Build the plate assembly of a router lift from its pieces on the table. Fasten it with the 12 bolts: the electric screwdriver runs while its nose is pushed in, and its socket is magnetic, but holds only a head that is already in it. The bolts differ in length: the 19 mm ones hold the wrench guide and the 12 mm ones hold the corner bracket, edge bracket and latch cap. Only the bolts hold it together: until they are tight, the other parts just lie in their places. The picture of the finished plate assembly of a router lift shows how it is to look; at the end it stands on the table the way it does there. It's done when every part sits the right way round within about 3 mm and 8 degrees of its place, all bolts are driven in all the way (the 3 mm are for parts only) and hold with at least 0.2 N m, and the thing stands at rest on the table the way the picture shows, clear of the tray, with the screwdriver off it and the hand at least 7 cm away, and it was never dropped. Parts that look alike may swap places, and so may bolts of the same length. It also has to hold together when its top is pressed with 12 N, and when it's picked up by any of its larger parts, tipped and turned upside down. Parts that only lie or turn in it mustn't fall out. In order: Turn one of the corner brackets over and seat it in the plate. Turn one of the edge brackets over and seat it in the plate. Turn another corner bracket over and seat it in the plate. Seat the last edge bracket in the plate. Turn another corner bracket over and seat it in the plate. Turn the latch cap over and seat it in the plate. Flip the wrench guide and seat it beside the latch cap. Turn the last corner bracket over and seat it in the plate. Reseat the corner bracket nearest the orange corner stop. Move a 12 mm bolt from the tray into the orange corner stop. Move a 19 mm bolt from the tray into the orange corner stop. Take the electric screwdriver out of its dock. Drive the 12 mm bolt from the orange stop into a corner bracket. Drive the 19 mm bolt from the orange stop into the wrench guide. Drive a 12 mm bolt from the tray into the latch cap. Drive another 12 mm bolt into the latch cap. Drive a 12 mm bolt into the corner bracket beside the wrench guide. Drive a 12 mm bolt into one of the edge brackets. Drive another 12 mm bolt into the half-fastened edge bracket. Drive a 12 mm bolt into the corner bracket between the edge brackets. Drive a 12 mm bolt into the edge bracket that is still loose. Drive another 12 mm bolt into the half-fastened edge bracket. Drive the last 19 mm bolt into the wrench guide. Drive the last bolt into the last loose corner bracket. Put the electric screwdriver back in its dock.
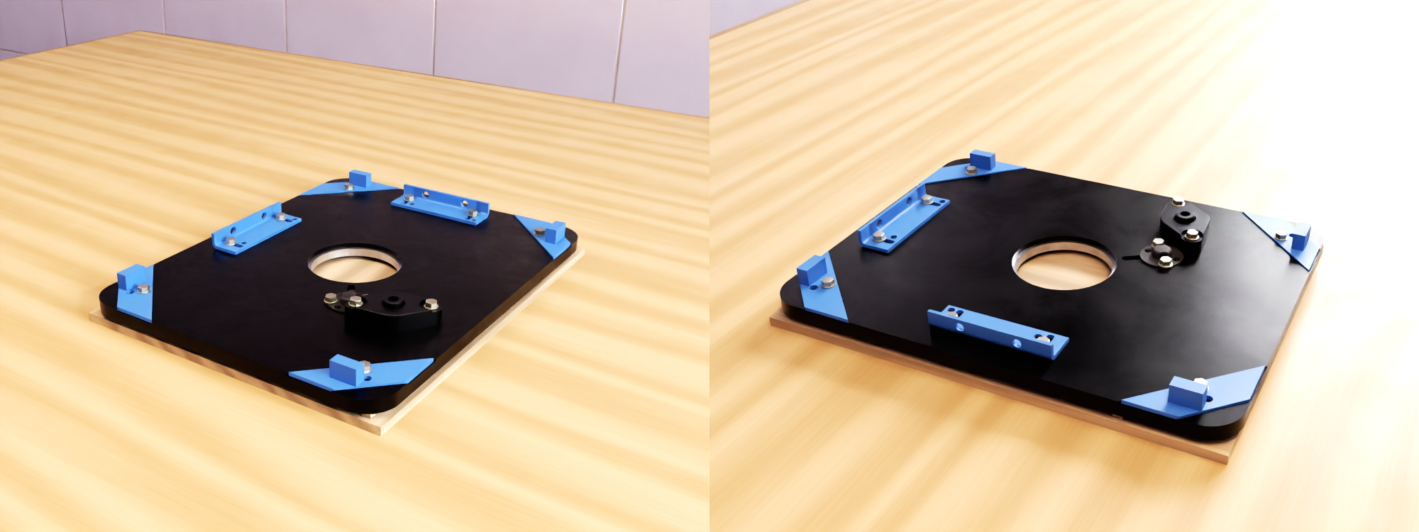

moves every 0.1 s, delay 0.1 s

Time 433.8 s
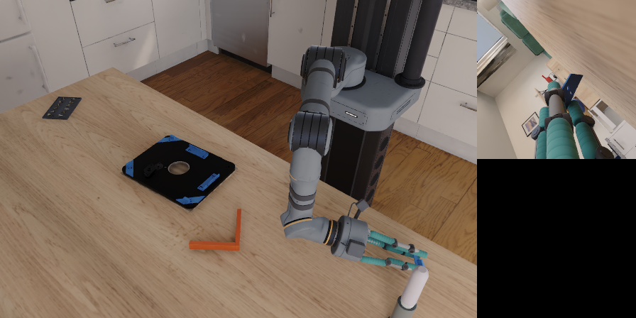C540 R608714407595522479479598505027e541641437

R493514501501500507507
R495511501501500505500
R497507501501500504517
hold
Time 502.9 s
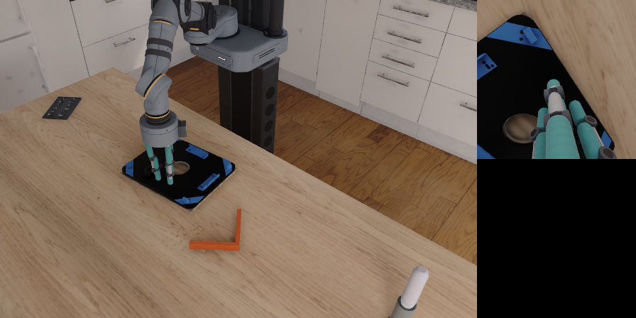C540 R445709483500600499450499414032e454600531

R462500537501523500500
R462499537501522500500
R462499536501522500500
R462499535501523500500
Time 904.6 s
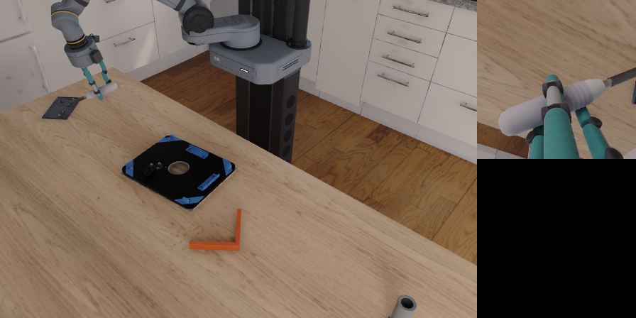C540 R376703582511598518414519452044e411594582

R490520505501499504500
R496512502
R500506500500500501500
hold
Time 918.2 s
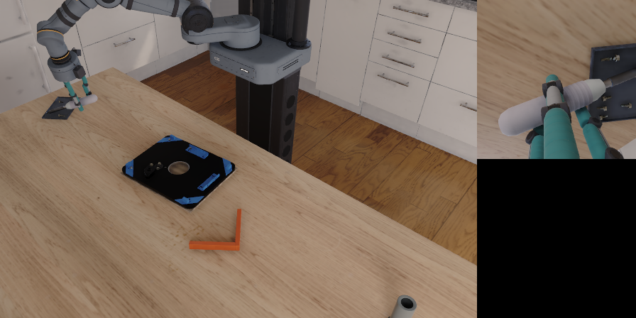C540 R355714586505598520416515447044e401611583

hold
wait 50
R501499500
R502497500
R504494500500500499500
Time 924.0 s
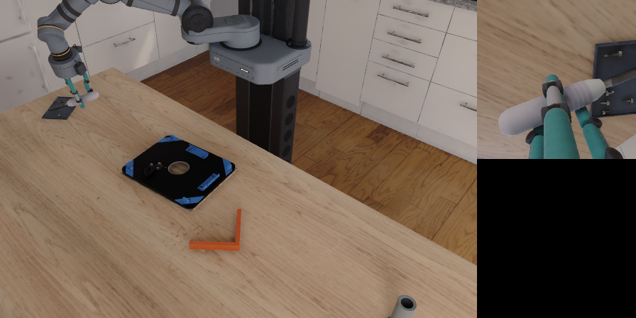C540 R358709585506598520416515447044e403606584

R527464485496501494500
R532463482495502492500
R536463480495502491500
R537467479495502490500
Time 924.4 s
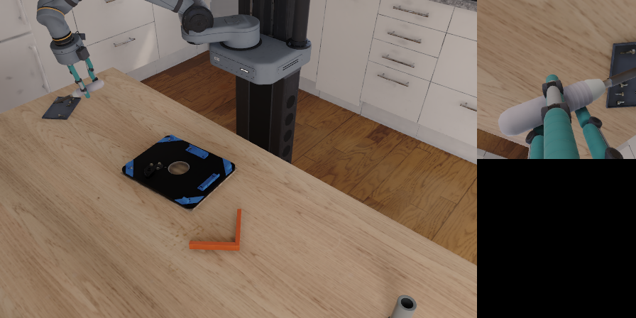C540 R370693579516598513417520448044e411594584

R539472477494502489500
R542478476494502487500
R545486475495502486500
R547493473496502486500
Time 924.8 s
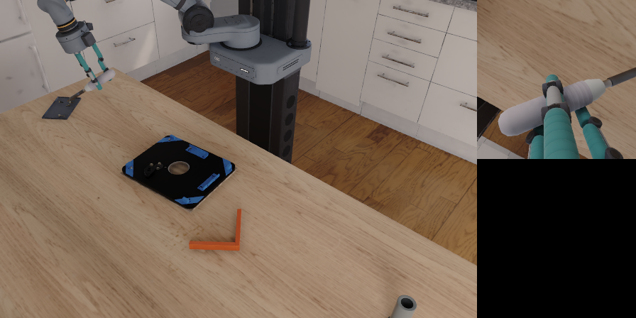C540 R387682569531595504419529448044e416589582

R548498471496502485500
R549499471495502485500
R549499471495502485500
R548499472497502485500
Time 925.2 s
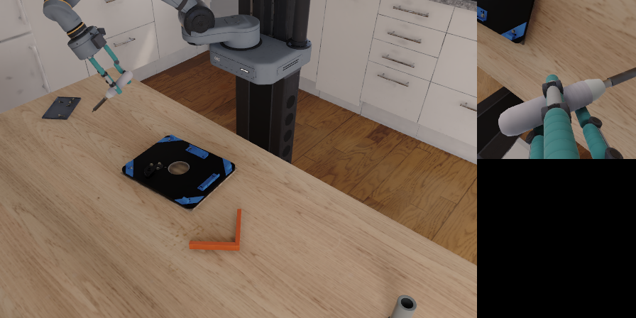C540 R408681557551586497425542448044e418588578

R548499474498501485500
R548499473498501484500
R547497473499501484500
R548497473500501484500
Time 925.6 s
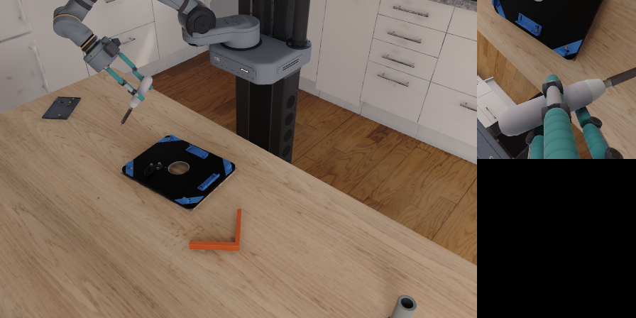C540 R428681545569572493435556448044e419591570

R549497472500500485500
R548496472500500485500
R547495472501500484500
R547495473501500484500
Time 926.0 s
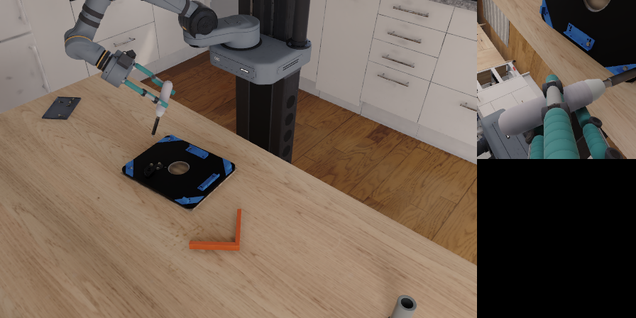C540 R449679533583555493450570448044e420596558

R547494474502500485500
R543494477502499486500
R537497480502499488500
R527502484502500490500
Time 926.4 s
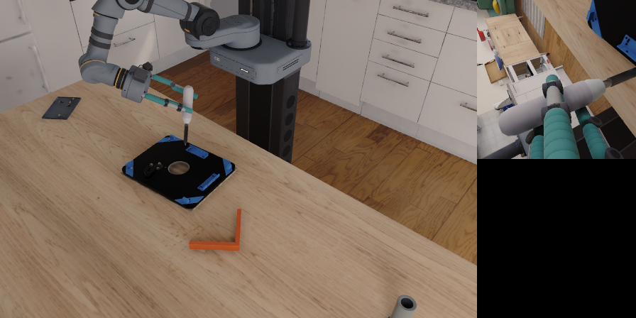C540 R469677522594535496468580450044e424603546

R516506490501500494500
R508507495500500497500
R503507499
R501505500
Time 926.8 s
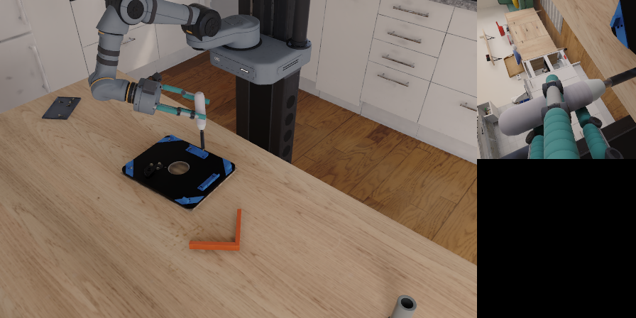C540 R475680518596527497475583451044e424608541

hold
hold
hold
hold
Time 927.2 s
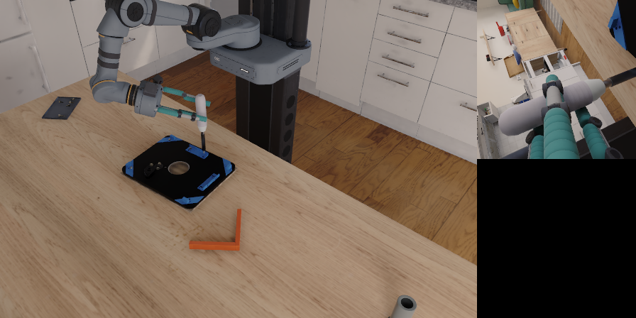C540 R475681518596527496474583451044e424609541

hold
hold
hold
hold
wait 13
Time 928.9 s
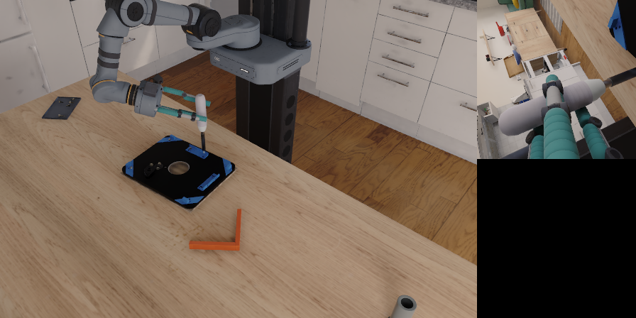C540 R475681518596527497474583451044e424609541

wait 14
R500501499
R500504499
R500504499
R500503500
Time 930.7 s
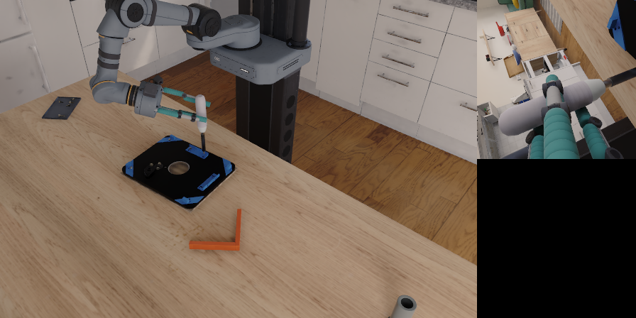C540 R475682517596527497475583451044e424610540

R500502500
R500502501
hold
R500501501
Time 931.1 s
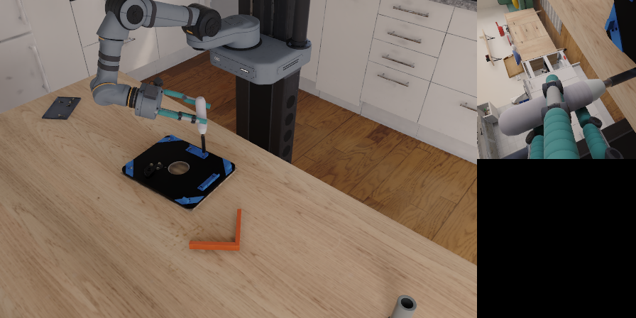C540 R475683517596527497474583451044e424611540

R500502500
R500502500
R500502500
R500502500
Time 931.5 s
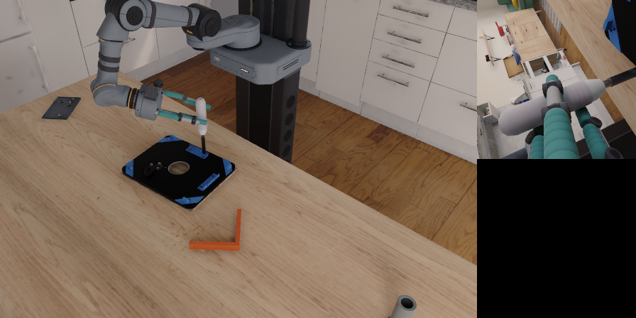C540 R475684517596527497474583451044e424612540

R500502500
R500502500
R500502500
R500500500
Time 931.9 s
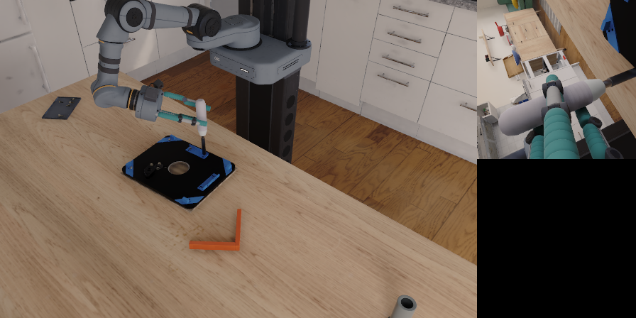C540 R475685517596527496474583451044e423613540

hold
hold
hold
hold
hold
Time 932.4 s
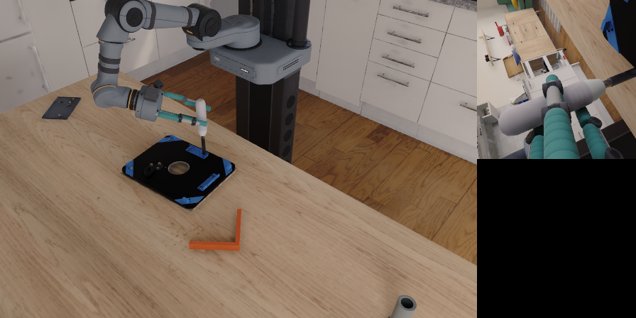C540 R475685517596527497474583451044e423612540

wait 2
R500501501
R500503501
hold
R500503500
R500504500
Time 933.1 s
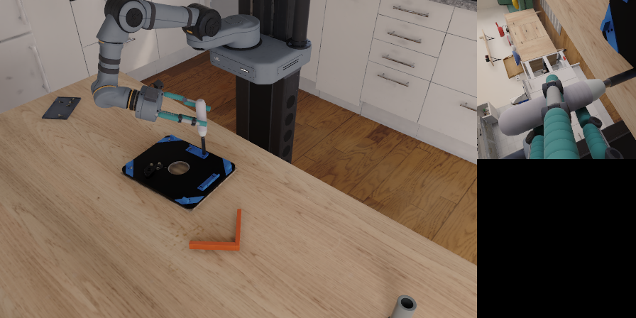C540 R475685518596527496475583451044e423613540

hold
hold
R501504500
hold
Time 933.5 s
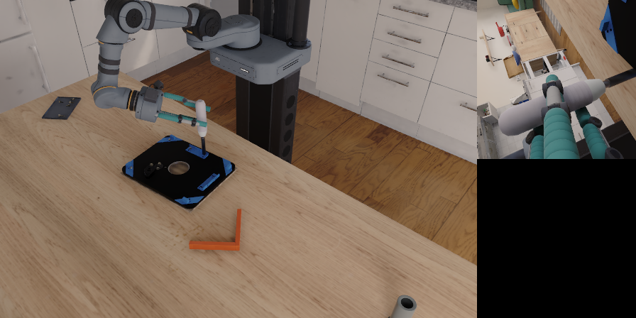C540 R475686518596527496474583451044e423613540

hold
R500504501
hold
R500504500
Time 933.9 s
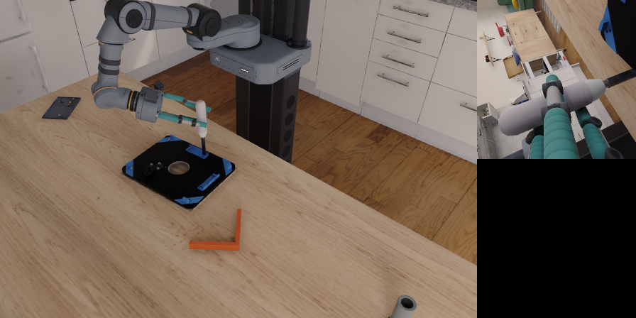C540 R475686518596527496474583451044e423614540

hold
R501504500
hold
R500505501
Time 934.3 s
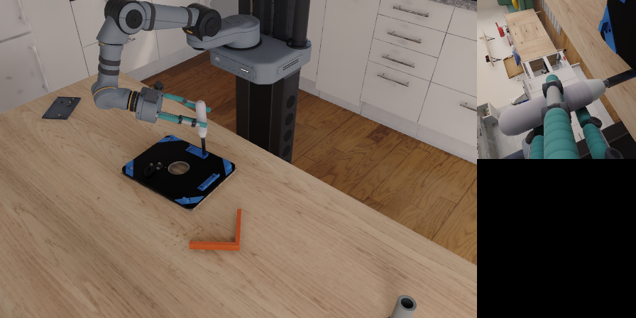C540 R475686518596527496474583451044e423614540

hold
hold
R501504500
R501504500
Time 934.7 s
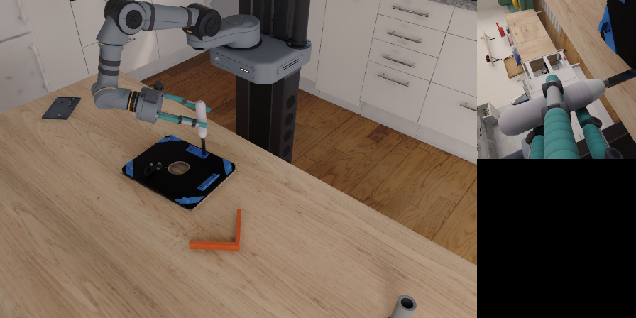C540 R475687518596527496475583451044e423614540

R501505500
hold
hold
hold
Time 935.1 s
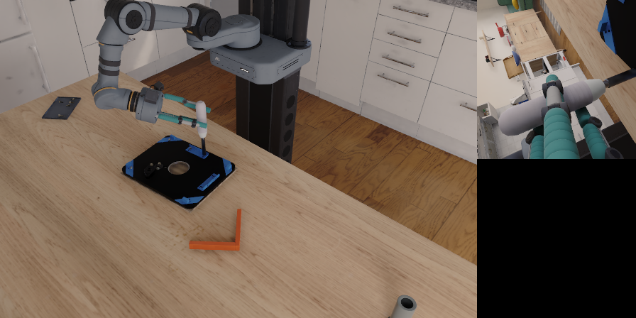C540 R475687518596527496474583451044e423614539

hold
hold
R500505500
hold
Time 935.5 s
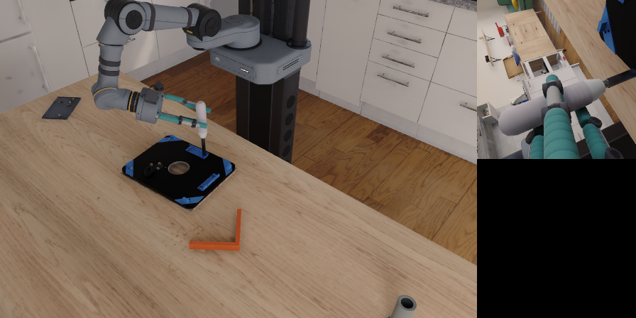C540 R475687518596527496474583451044e423614539

hold
hold
R501505501
hold
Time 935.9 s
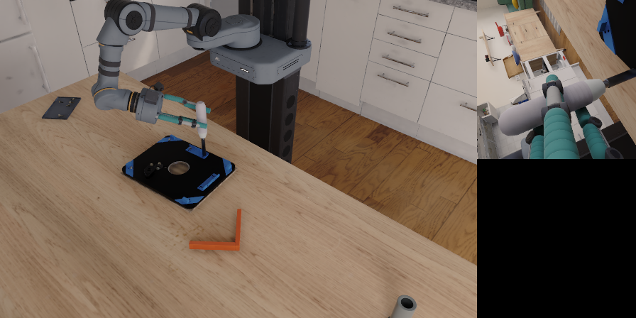C540 R475687517596527497475583451044e423615539

hold
hold
hold
hold
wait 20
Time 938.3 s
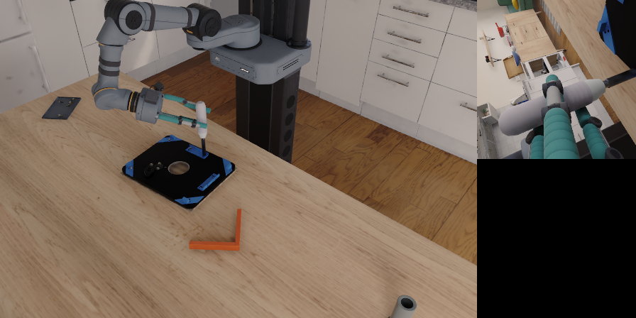C540 R475687518596527496474583451044e423614539

hold
hold
hold
hold
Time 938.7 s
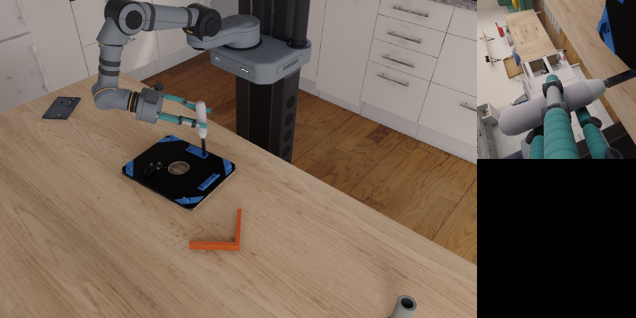C540 R475687518596527496474583451044e423614539

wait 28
R500504500
R500502500
R501498500
R500493500
R496489503500500502500
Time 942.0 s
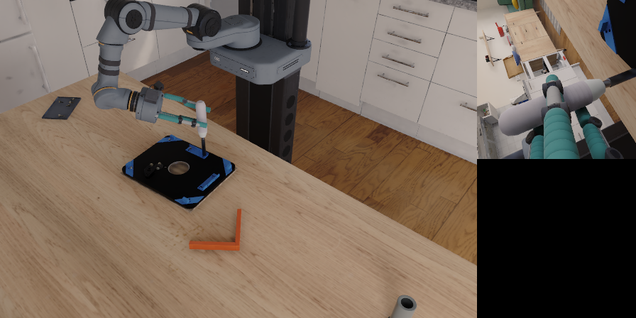C540 R475686518596527497474583451044e423613540

R491485507500501504500
R482486514499501507500
R474489520498501509500
R466492526498501511500
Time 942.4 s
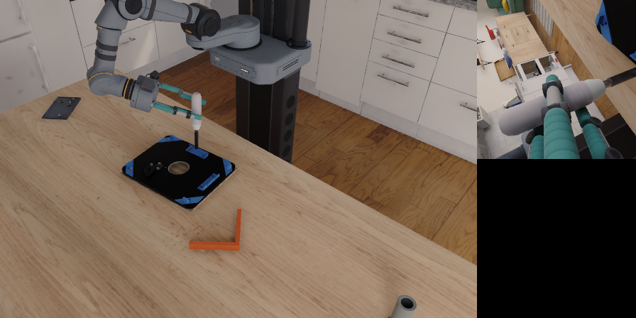C540 R468680523593537494465580451044e423603548

R461495531498501513500
R458498532499501515500
R457500531500501516500
R457501530500500515500
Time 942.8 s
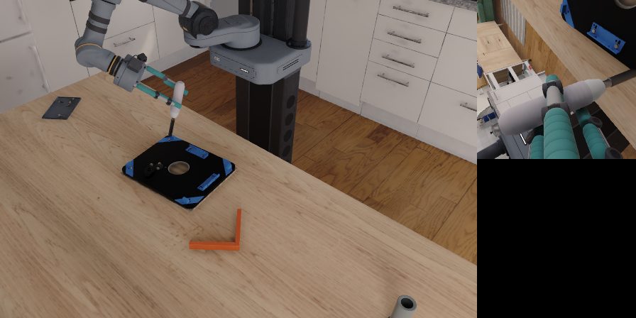C540 R450679536582556492448569450044e421592563

R457502531501500515500
R458501531501500515500
R458500531501500515500
R458500530502500515500
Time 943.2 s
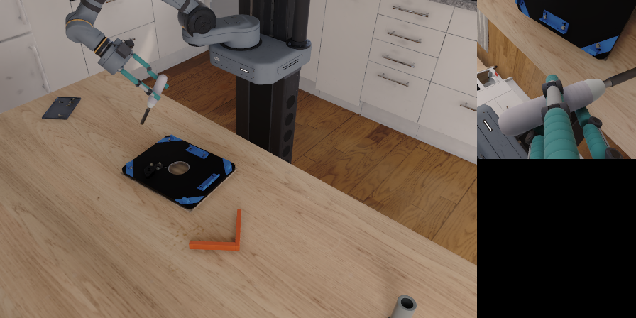C540 R432680550567573492433556451044e422586575

R457501529503500515500
R455502530504499515500
R456502533504499514500
R457502533505499514500
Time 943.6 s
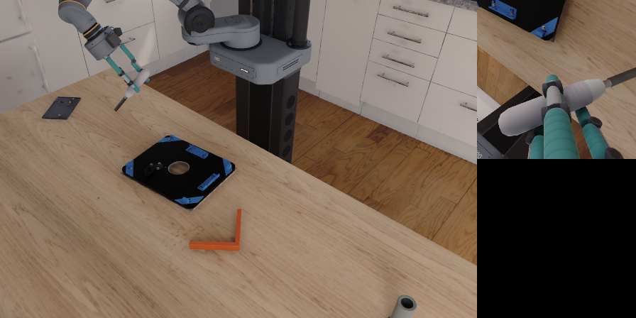C540 R414680563550586496423543454044e422583583

R457502532505499515500
R459505529505499514500
R460511529506499513500
R463519528506498511500
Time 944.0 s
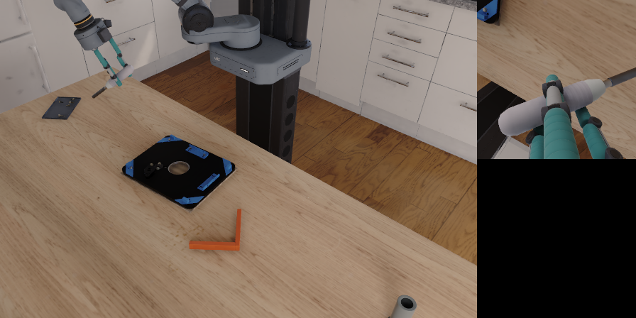C540 R398682575534594503416532455044e422582587

R466526525506498510500
R469531523506499510500
R471534522506499510500
R474533520505499508500
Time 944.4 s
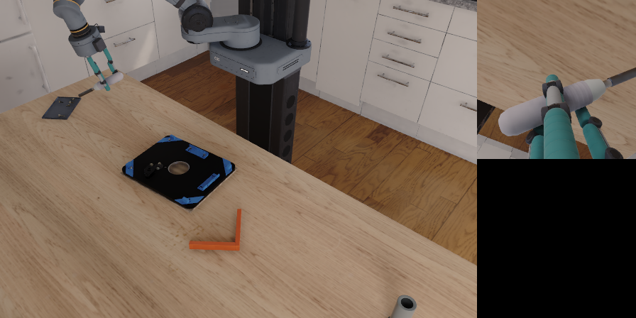C540 R382696588519597514413523456044e414589589

R477532518505499507500
R483526512503499506500
R489521508502499504500
R495513504
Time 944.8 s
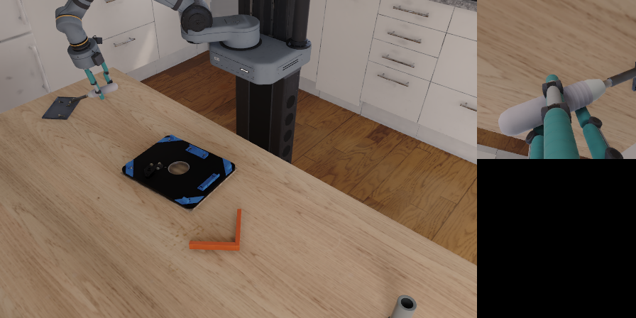C540 R374708594511598519412519457044e408596589

R498508501
hold
hold
hold
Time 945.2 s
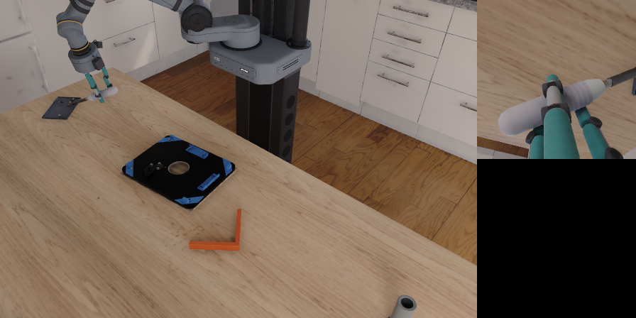C540 R374710594511598519412518456044e407597589

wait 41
R499500500
R497502501
R495504501
R495505501
